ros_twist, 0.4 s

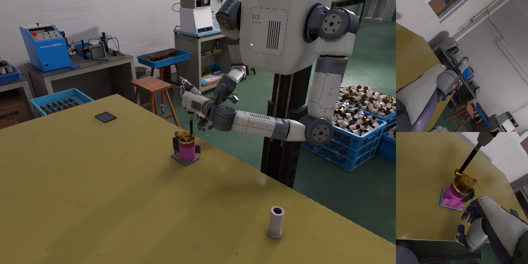R 273 -167 92, 0 0 -100, 94 -35 0, 4, tips 17 33 106, 18 61 107, 6 43 74, -10 40 66, -21 39 59. L 355 -164 323, -64 -76 10, -77 64 -7, 0, tips 67 -94 80, 22 -48 82, 5 -45 81, -11 -40 76, -29 -48 76. Base. Camera 1022 603 712, -58 -64 -50, -73 68 -2

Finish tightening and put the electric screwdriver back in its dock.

right_twist: {linear: {x: 0.000, y: 0.000, z: 0.000}, angular: {x: 0.00, y: 0.00, z: 0.00}}
right_gripper: {position: 0.004}
right_thumb: {thumb_x: 0.000, thumb_y: 0.000, thumb_z: 0.000}
right_index: {index_x: 0.000, index_y: 0.000, index_z: 0.000}
right_middle: {middle_x: 0.000, middle_y: 0.000, middle_z: 0.000}
right_ring: {ring_x: 0.000, ring_y: 0.000, ring_z: 0.000}
right_little: {little_x: 0.000, little_y: 0.000, little_z: 0.000}
left_twist: {linear: {x: -0.002, y: -0.001, z: -0.009}, angular: {x: 0.00, y: 0.00, z: 0.00}}
left_gripper: {position: 0.000}
left_thumb: {thumb_x: 0.000, thumb_y: 0.000, thumb_z: 0.000}
left_index: {index_x: 0.000, index_y: 0.000, index_z: 0.000}
left_middle: {middle_x: 0.000, middle_y: 0.000, middle_z: 0.000}
left_ring: {ring_x: 0.000, ring_y: 0.000, ring_z: 0.000}
left_little: {little_x: 0.000, little_y: 0.000, little_z: 0.000}
cmd_vel: {linear: {x: 0.000, y: 0.000}, angular: {z: 0.000}}
